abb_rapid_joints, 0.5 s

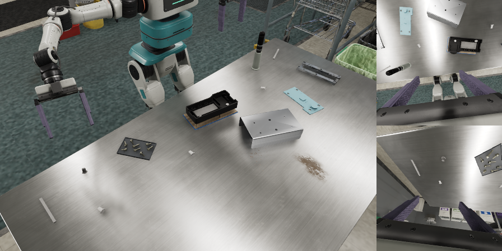R joints 77 102 -79 70 -69 44 -26, 434 -776 1006, 72 -20 -67, 24 97 -3, 128. L joints 119 18 -91 83 117 -101 68, 438 51 1123, 0 0 -100, 0 -100 0, 128. Torso joints 344. Base. Camera 1236 -992 1745, -51 50 -70, 69 72 1
T_ROB_R: MoveAbsJ [77.2,102.1,-79.2,69.7,-68.9,44.1,-26.5], vmax, fine, tool0;
T_ROB_R: g_MoveTo 128.0;
T_ROB_L: MoveAbsJ [119.5,17.6,-90.9,83.4,117.3,-100.8,68.3], vmax, fine, tool0;
T_ROB_L: g_MoveTo 128.0;
Set_torso [343.6];
Set_base [0.0,0.0,0.0];

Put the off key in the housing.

T_ROB_R: MoveAbsJ [79.6,101.5,-82.7,68.8,-70.9,42.3,-22.0], vmax, fine, tool0;
T_ROB_L: MoveAbsJ [119.7,17.5,-90.9,83.3,117.4,-100.9,68.2], vmax, fine, tool0;
Set_torso [342.2];
